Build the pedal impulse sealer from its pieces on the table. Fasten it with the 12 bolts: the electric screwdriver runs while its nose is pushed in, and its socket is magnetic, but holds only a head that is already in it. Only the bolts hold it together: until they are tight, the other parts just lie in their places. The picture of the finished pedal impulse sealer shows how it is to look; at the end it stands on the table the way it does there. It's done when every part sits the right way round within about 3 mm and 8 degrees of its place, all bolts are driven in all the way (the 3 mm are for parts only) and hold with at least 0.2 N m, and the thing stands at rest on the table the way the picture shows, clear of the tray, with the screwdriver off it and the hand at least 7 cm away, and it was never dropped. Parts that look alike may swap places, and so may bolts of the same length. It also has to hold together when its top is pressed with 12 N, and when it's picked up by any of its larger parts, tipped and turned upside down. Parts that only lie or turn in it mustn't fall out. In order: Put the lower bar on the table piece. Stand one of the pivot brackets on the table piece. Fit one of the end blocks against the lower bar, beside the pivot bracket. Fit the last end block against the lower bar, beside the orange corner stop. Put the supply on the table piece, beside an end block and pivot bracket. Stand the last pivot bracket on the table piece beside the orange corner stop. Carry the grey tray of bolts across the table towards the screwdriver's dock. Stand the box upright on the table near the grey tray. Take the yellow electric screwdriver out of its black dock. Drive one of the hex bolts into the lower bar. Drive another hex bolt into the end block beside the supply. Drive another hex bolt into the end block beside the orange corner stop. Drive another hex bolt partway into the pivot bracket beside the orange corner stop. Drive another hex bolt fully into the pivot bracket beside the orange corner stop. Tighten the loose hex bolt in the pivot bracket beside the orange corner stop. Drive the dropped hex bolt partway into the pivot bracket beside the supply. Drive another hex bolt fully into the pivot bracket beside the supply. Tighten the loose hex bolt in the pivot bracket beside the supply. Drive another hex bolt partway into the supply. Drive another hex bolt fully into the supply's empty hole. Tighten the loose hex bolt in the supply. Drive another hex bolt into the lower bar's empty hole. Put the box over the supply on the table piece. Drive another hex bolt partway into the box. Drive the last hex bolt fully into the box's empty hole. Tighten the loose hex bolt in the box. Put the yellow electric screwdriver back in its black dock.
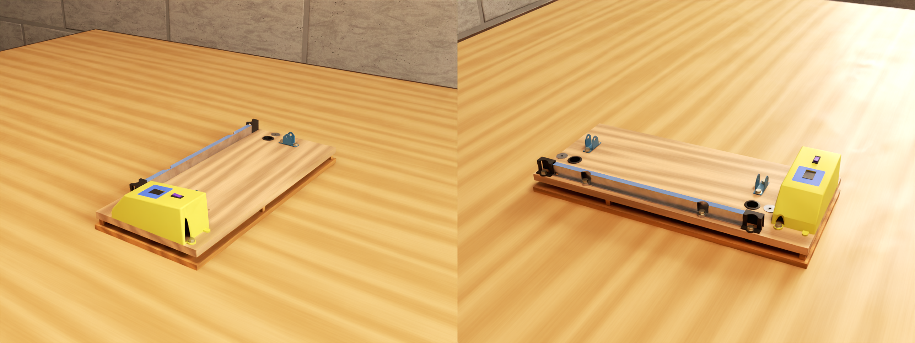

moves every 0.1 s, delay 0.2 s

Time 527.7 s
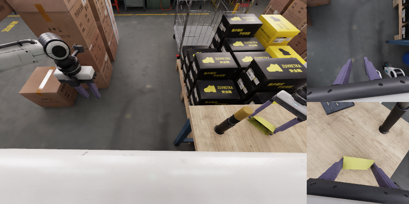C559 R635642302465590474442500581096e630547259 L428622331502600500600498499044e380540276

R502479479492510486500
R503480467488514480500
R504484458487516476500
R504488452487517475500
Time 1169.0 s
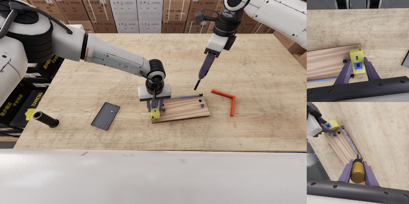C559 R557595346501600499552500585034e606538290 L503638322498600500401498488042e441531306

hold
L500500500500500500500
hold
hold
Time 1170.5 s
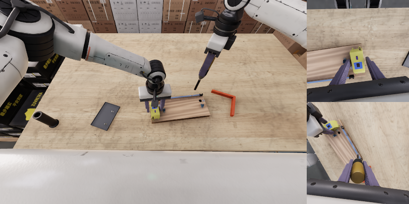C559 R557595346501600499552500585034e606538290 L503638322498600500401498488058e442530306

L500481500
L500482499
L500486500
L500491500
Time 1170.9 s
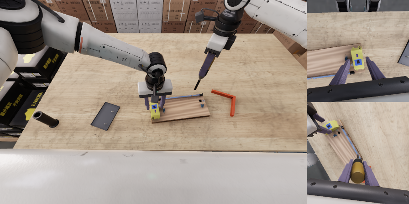C559 R557595346501600499552500585034e606538290 L503630322498600500401498488058e441526306

L500496500
hold
hold
hold
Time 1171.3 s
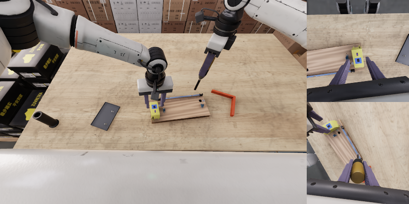C559 R557595346501600499552500585034e606538290 L503627322498600500401498488058e440523306

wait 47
L499500500500499500500
L498500500499494500500
L497500500499487499500
L495501500500479498500
L492502500499472498500
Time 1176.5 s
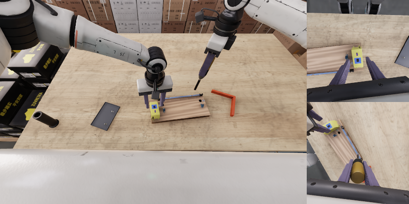C559 R557595346501600499552500585034e606538290 L503627322498600499402498482058e439523306

L490503500499468498500
L488503500498466498500
L487503500498465498500
L487503500498465498495
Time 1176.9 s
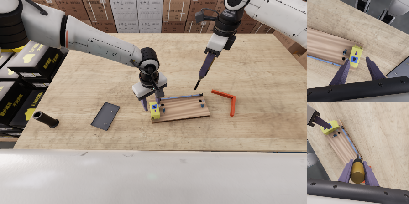C559 R557595346501600499552500585034e606538290 L499628322502600498419500441058e435523305

L486503500497466498500
L485503500497467499500e488496498
L486504500497470499495
L487504500497472499500
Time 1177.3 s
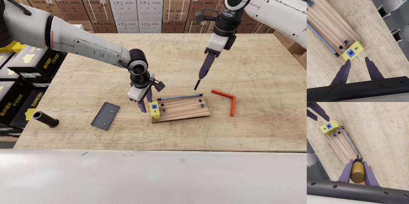C559 R557595346501600499552500585034e606538290 L492630323507600496460499408053e428522304

L487503499497473498495e482506496
L485503500497473498500
L484503501496470499495
L484502501496468499500e479508494
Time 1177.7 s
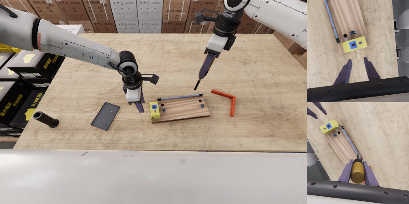C559 R557595346501600499552500585034e605537290 L486631322511599495503495400043e422522303

L482502500496467499495
L481502500495466499500
L482501501494466499495
L482501500494466499500e478506491
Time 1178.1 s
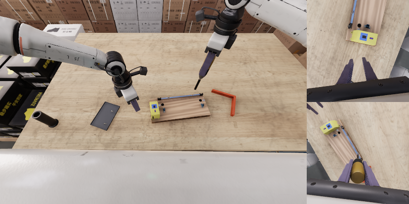C559 R557594346501600499552500585034e606537290 L479631322515599496551488415033e413524300

L481500500494466499495e475511488
Re500500500 L481500501494466499500
L482499500493466499495e482502489
L483498501493467499500
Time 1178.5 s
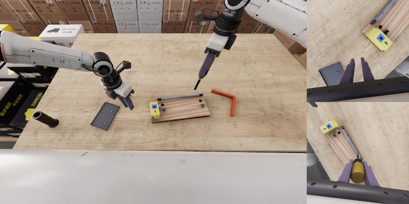C559 R557594346501600499552500585034e606537290 L470632323519598495586481453023e404526296

L482501499493467499495
L483500501493466499500
L484500501492466499497e485506489
L484501501491467500500
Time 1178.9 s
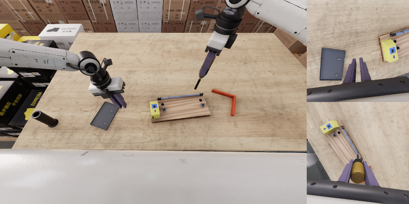C559 R557593346501600499552500585034e606537290 L462631323524597496597477505013e396526291

L484503500491467500500
L486504500491467499500
L487508500491467499500
L487511500491467500500
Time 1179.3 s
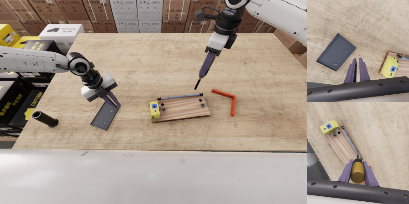C559 R557594346501600499552500585034e606537290 L456632323527596496581480556010e390529287

L488513500490467500500
L491513500490469500500e494512494
Re500498500 L493513500492475500500
L495511500494481500500e497510496
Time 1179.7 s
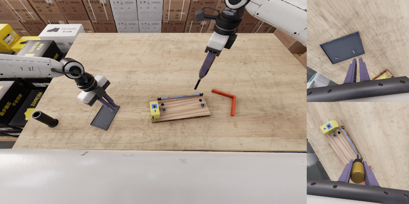C559 R557593346501600499552500585034e606537290 L450637323529596496542491590010e387531284

L497509500497489500500
L498509498499496500500
hold
L500500500500500500500
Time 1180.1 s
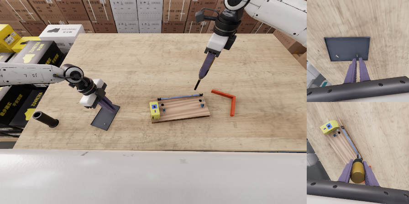C559 R557594346501600499552500585034e606537290 L449643323530595496519498598010e385537283

hold
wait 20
L500501500
L500503500
L500505500
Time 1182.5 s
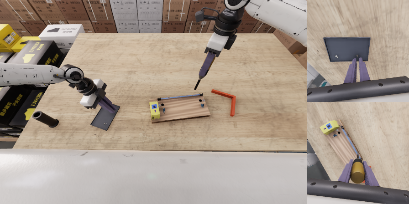C559 R557594346501600499552500585034e606537290 L449643323530595496519498598010e385537283

L500507500
L501507500
L501505500
L500503500
